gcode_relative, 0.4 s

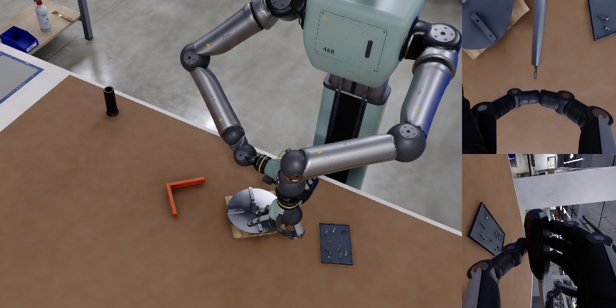R 387 28 139, 9 100 0, 3 0 100, 23, tips 0 -21 145, 23 19 146, 0 19 146, -23 19 147. L 583 35 134, 0 0 -100, 3 100 0, 0, tips 0 8 128, 23 -96 135, 0 -5 130, -23 -96 135. Base. Camera 1499 333 1477, -61 -32 -73, -48 88 2

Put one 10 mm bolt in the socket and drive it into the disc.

T1 G91 G1 X-11.9 Y-34.5 Z38.5 A1.6 B18.9 C-0.4 S7.6
T2 G91 G1 X6.8 Y52.9 Z20.9 A0.0 B0.0 C0.0 S12.7
T2 M100 (thumb) 0.0 5.3 0.6
T2 M100 (index) 0.0 -4.1 -3.3
T2 M100 (middle) 0.0 -5.7 0.7
T2 M100 (ring) 0.0 -4.1 -3.3
